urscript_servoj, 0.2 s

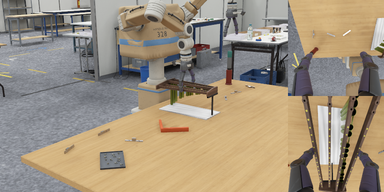R joints 108 22 -126 109 -52 7 82, 362 -178 141, -1 9 -100, -5 99 9, 108, tips 0 -63 147, 0 61 147. L joints 145 27 -128 102 -72 44 -114, 379 266 383, 0 0 -100, 0 -100 0, 126, tips 0 75 146, 0 -74 147. Torso joints 530. Base. Camera 1466 -1803 640, -63 73 -27, 76 65 -3
servoj([1.8884, 0.3786, -2.2014, 1.9018, -0.9051, 0.1221, 1.4249]) # right
rq_move(36) # right
set_thumb([0.000, -0.063, 0.147]) # right
set_index([0.000, 0.061, 0.147]) # right
servoj([2.5394, 0.4653, -2.2373, 1.7762, -1.2615, 0.7730, -1.9973]) # left
rq_move(0) # left
set_thumb([0.000, 0.075, 0.146]) # left
set_index([0.000, -0.074, 0.147]) # left
set_torso([0.530])
set_base([0.000, 0.000, 0.0000])

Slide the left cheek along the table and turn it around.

servoj([1.8967, 0.3834, -2.2158, 1.9171, -0.8961, 0.1305, 1.2936]) # right
rq_move(66) # right
set_thumb([0.000, -0.037, 0.148]) # right
set_index([0.000, 0.022, 0.146]) # right
servoj([2.5389, 0.4633, -2.2378, 1.7751, -1.2622, 0.7737, -1.9972]) # left
